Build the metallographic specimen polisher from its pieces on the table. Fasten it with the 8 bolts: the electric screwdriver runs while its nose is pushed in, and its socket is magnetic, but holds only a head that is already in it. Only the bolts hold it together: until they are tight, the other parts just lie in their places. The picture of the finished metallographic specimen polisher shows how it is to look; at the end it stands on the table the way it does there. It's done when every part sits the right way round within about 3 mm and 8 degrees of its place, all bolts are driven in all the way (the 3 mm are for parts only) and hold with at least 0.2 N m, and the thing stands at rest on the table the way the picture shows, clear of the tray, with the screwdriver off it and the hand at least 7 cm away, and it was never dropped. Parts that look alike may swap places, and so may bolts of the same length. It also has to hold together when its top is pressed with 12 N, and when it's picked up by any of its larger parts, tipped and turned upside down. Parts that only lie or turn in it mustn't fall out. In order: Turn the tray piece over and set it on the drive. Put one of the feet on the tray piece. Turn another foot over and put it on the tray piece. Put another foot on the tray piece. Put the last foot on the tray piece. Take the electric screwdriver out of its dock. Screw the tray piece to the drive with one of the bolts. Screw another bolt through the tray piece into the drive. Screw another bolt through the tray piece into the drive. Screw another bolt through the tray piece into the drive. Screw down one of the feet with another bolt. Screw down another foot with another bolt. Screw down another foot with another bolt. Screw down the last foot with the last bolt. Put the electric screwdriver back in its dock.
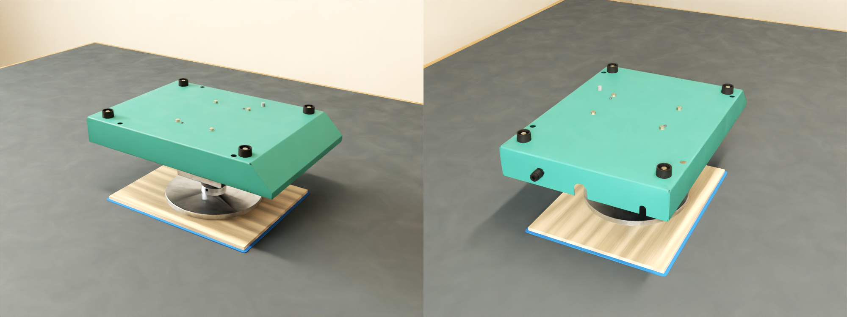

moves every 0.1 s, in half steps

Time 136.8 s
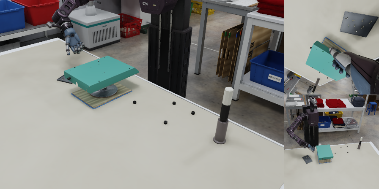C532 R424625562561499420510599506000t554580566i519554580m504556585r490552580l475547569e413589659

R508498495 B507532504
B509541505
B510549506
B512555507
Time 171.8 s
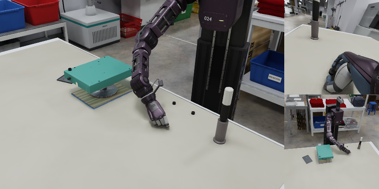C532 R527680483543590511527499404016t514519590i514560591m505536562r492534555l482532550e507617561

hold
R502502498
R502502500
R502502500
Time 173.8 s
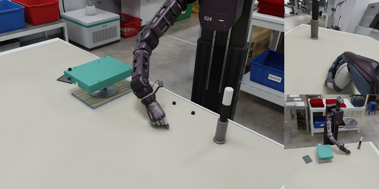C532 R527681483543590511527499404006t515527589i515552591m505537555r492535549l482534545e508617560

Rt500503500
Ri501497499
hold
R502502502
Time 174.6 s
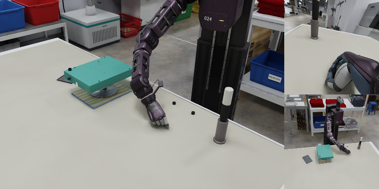C532 R527680483543590511527499404005t515527590i515552591m505537555r492535549l482534545e508617561

hold
Rt500503499
hold
hold
hold
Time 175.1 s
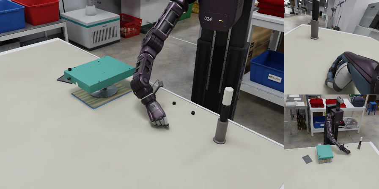C532 R528681483543590511527499404005t515528590i515552591m505537555r492535549l482534545e514623562

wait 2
R500490500
R500474500
R507464491495500509500i500498499m500500501
R516464480486500519500r499500501l500500501
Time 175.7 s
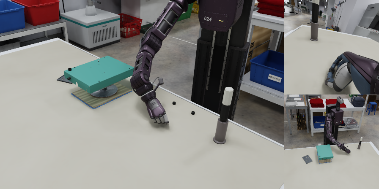C532 R528676482541591510527499404005t515527590i515552591m505537555r492535549l482534545e512623564

R538476480479492532500t499502499
R563494488480480540500t500502499
R580506501480470544500
R589512512480464542500
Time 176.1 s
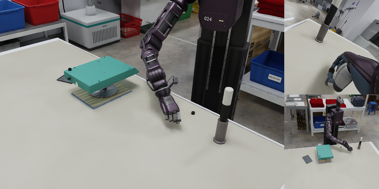C532 R536674479518598501537494407005t515527590i515552591m505537556r491535550l482534545e513625565

R592512522480462542500m500499501
R591510528480462540500
R589508534478462540500r500500501
R588506536476464542500
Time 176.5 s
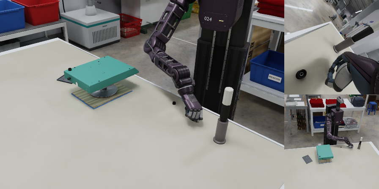C532 R556677485485598483565497424004t515527590i515552591m505536557r491535550l482534546e518629568

R581498535472472543500
R573492534466480541500
R557484529459492538500
R534480523457504534500i500498500
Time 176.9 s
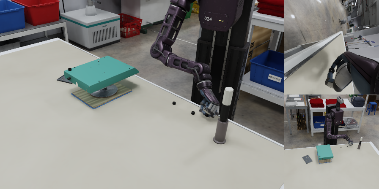C532 R571675491462582457576501435004t515527590i515552591m505536557r491535551l482534546e526637574

R515494515466510525500
R499520508479512516500
R492534503489508509500
R496532502
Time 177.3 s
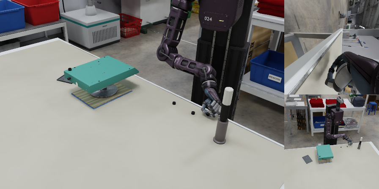C532 R571677493448568447571499429004t515527590i515552592m505536557r491535551l482534546e534642582

R500520500500500502500i500497499
hold
hold
R502500500
hold
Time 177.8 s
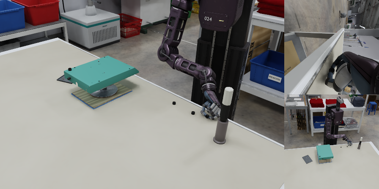C532 R571679493448567447571500429004t515527590i515552592m505536557r491535551l482534546e535642582

hold
Rt500502500
R502502500
hold
R500504500
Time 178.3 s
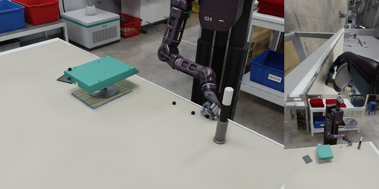C532 R571679493448567447571500430004t514527590i515552592m505536557r491535551l482534546e535642582

hold
R500502500
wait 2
Rt501502499
hold
Re515506513
Ri500498499
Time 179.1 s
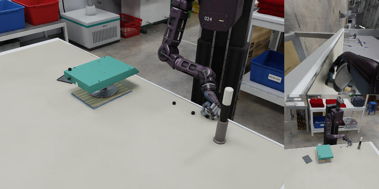C532 R571679493448567447571499430004t514527590i515552592m505536557r491535551l482534546e536643583

Rt500501500i500499500
Rt500499500i500501500
Rt500496501i500503500
Rt499495501i499505500
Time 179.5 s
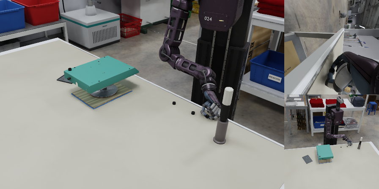C532 R571679493448567447571499429006t514526590i515553592m505536557r491535551l482534546e536643584

Rt499492500i499508500m500500502r500500502l500500501
Rt500492500i499507500m500500504
Rt500494500i499505500m500500504l500500501
R500500498502502498500t501499501i500503500m500500503r500500502l500500501
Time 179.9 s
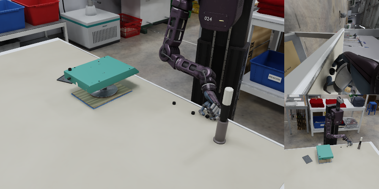C532 R571680493448567447571500429017t513518590i514560591m505536560r491535553l482534546e536643584

R500498496511502489500t500502500i500499499r500499503l500499503
R500494496524500478500t501507499i501493498m500500499r500499501l501499502
R497494494533500467500t501512497i502487496m500500497r500500498l501500499
R498496496539500462500t501512496i502488496
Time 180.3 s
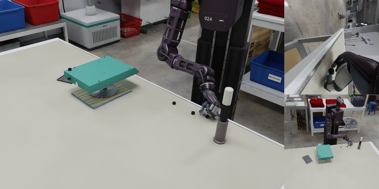C532 R571679493459581459570500429009t514524589i515555589m505536560r491534554l482533548e533641579

R500496498541500460500t500496501i499505502m500500502r500500501l500500501
R502498498541500460500t500492502m500500502r500500502l500500501
R500498498541500460500t500491502i498509503m500500502l500500501
R500498498541500460500t500496501i500503501m500500501r500500501l500500501
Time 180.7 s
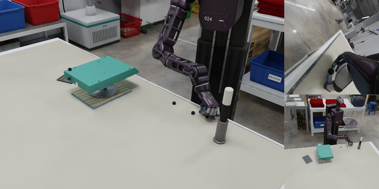C532 R572679493482597482570500429014t514521590i514558591m505536561r491534555l482534548e526636571

R498500498535500465500t500499500
R500502498529500469500t500501500i500499500
R502502500526500474500l500499501
R502502500524500476500
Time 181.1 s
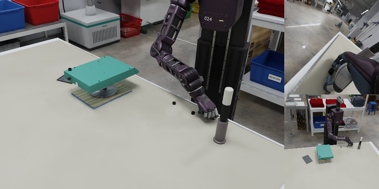C532 R572680494508599508571500429016t514519591i514560592m505536562r491534555l482533550e525632566

R502500500524500476500
R500502500524500476500
R500502498524500478500
R502502498522500480500
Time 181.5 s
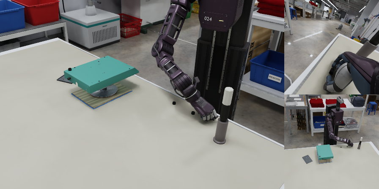C532 R573680494524594523571500429016t514519591i514560592m505536562r491534555l482533550e526630561

R502500500513500487500
hold
hold
hold
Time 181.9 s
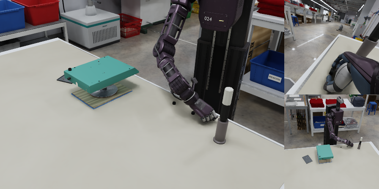C532 R573680494531590531571499429016t514519591i514560592m505536562r491534555l482533550e528630559

hold
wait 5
R500502500
R500504498
R502504498
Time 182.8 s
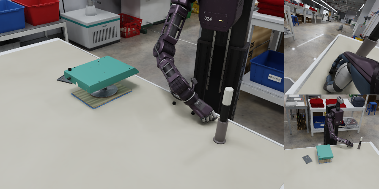C532 R573680494531590531571500429016t514519591i514559592m505536562r491534555l482533550e528630559

hold
hold
Rt500504500i500496500
hold
Rt500504500
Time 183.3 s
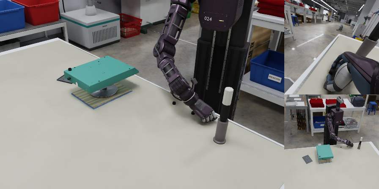C532 R573680494531590531571500429012t515522590i514556591m505536562r491534555l482533550e528630559

Rt499501499i500498499
Rt500502499i501497499m500500498r500500498l500500498
Rt500502499m500500497l501500498
Rt500503499i500497499r500500498l501500498
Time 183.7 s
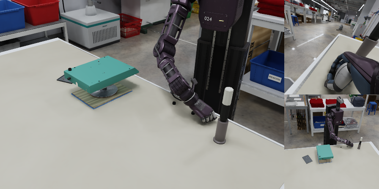C532 R573681494531590531571500429008t515524589i515553591m505536560r491534554l482533548e528630559

Rt500503500i500497500m500500497r500500498l501500498
Rr500500498l500500498
Rt500502500i500498500m500500497r500500498l500500498
Rt500503499i500497499r500500498
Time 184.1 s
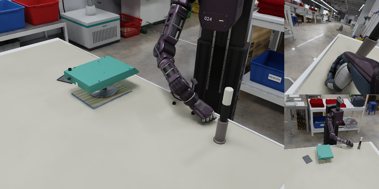C532 R573681494531590531571500429005t515526590i515552591m505536557r491534552l483533546e528630559

Rm500501498r500500498l500501499e512508503
Rr500501498l500501499
Rt500503500
Rl500501499
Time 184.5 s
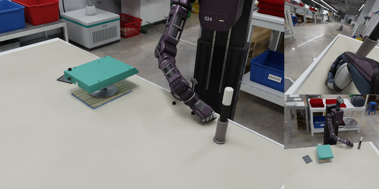C532 R573681494531590531571500429005t515527590i515551591m505537555r492535549l482534545e529631559

Ri500497499
hold
hold
hold
hold
hold
hold
Rt500503499
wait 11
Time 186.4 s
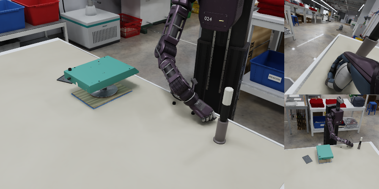C532 R573680494531590531571500429005t515527590i515551591m505537555r492535549l482534544e529631559

R500496500
R500482500t500502499
R500464502500502500500e476492504
R489446513500506496500m500500501l500500501
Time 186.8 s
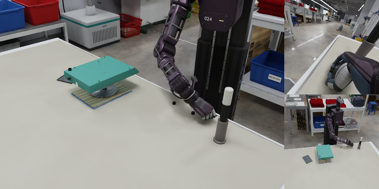C532 R573677494531590530570500429005t514527590i515551591m505537555r492535549l482534544e527630560

R472436525499512490500r500500501
R453434538499520484500
R440438550498526482500i500498499m500500501
R433444554499528486500
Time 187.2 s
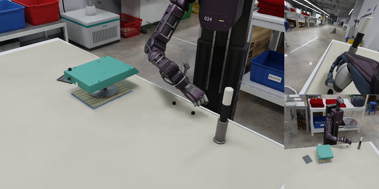C532 R564663501543587524560492420005t514527590i515551591m505537556r492535550l482534545e516631573

R429450557497530488500
R425456557497530492500
R421460557498530496500
R419464556496528500500
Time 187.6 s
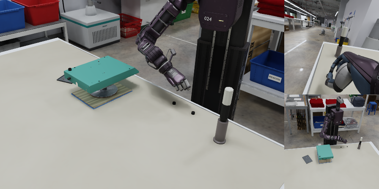C532 R548653513552585511540488409005t514527590i515551591m505537556r492535550l482534545e505628593

R417466556496528504500m500500501
R419470556497526508500l500499501
R419474556497524512500
R421476555497522514500
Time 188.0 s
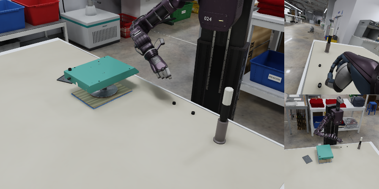C532 R529647525547588498522486403005t514527590i515551591m505537557r492535550l482534546e497618613

R421478555499520516500
R421480555500516520500
R419480556500514522500
R419482556500512524500e484404562
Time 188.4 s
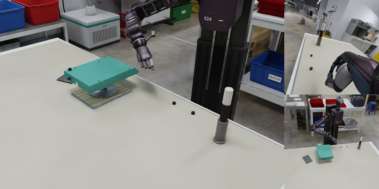C532 R514643536536593493512488402005t514527590i515551591m505537557r492535550l482533546e492601629

R421484555500510524500e489402553
R424484553500506526500e505434550
R424484551502504526500
R421486555503502528500
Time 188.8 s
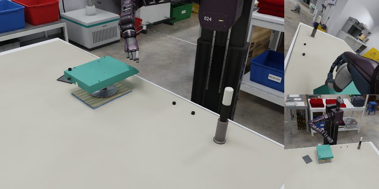C532 R494639549516598491508489401005t514527590i515551591m505537557r492535550l482533546e493588640

R421488557503502530500
R419490560503500530500
R419490560503496530500
R419492560503494532500
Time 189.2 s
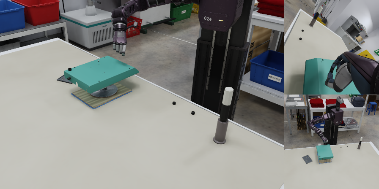C532 R476636561495599491510492401005t514527590i515551591m505537557r492535550l482533546e501594648

R419494560503492532500t501502500
R419498558503488530500e515506513
R419506558505486530500
R428520553505488528500
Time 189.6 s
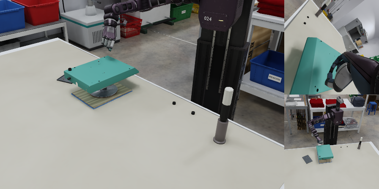C532 R458636574473596491520497402005t515527590i515551591m505537557r492535550l482533546e504595651

R445532541502488522500t500502499
R468538525501492512500
R489536507
R500522500
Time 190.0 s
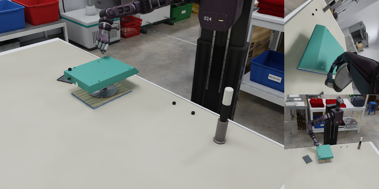C532 R449643580465593490526499403005t515527590i515551591m505537557r492535550l482533546e505598650

hold
hold
R502500498500500502500
hold
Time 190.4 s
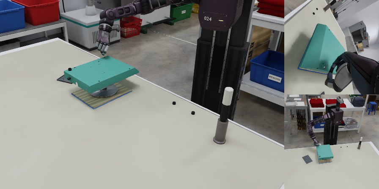C532 R449644580464593490526500403005t515527590i515551591m505537557r492535550l482533546e506599650

hold
Ri500498500
hold
hold
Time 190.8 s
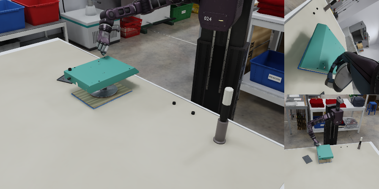C532 R449644580464593490526500403005t515527590i515552592m505537557r492535550l482533546e506599650

Ri500497499
hold
hold
Rt500503499
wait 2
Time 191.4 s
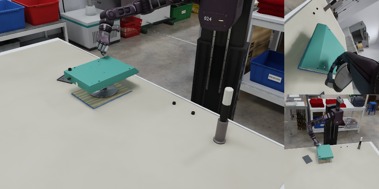C532 R449644580464593490526500403005t515527590i515551592m505537557r492535550l482533546e506599650

hold
hold
Rt500502499
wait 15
R502500500500500502500
R508500499495500516500
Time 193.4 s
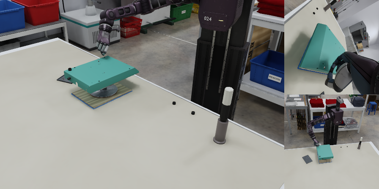C532 R449644580463593490526500403005t515527590i515551592m505537557r492535550l482533546e506599650

R512502497491500531500
R516504497488500541500e554532525
R518504496488500547500
R518504498486500549500
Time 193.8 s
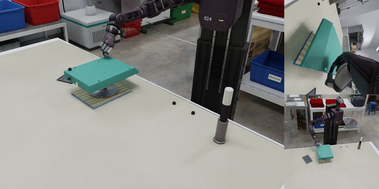C532 R451644580443581484526500403005t515527590i515551592m505537557r492535550l482533546e517606655

R516504497486500547500
R516506495488500543500
R514510495491500537500
R508514497494500523500
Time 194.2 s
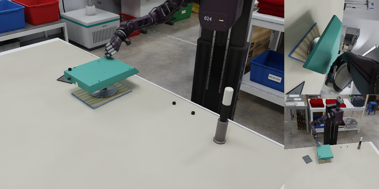C532 R453645579420556479526500403005t515527590i515551592m505537557r492535550l482533546e530614656

R504514498
R502510498
R500504498
Rt501502500i501497498
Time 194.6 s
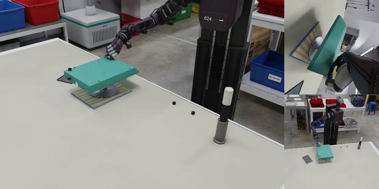C532 R454647579416550477526500403005t514527590i515551592m505537557r492535550l482533546e531615656

hold
hold
hold
R500500496
